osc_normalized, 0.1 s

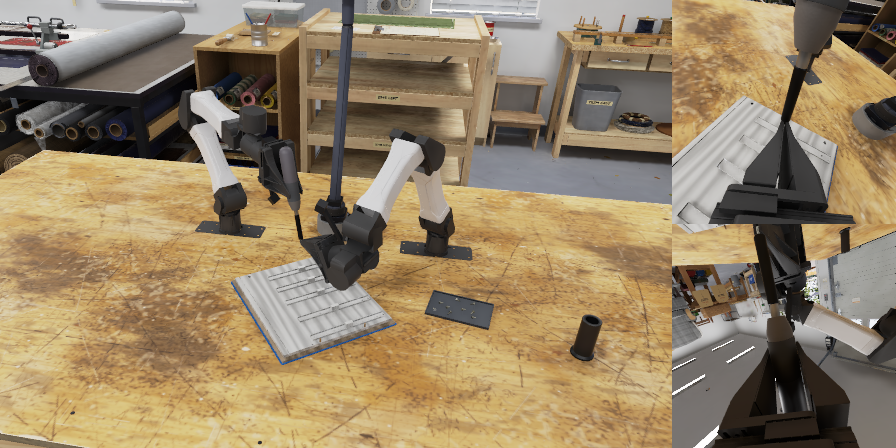R 286 -50 254, 67 74 -10, -74 68 4, 31. L 303 -22 133, -45 -78 -42, -86 50 -1, 2. Camera 1373 222 798, -86 -14 -49, -17 99 2

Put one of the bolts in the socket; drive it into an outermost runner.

[0.000, 0.000, 0.000, 0.000, 0.000, 0.000, 0.29, -0.002, 0.001, -0.007, 0.005, -0.002, -0.001, 0.77]
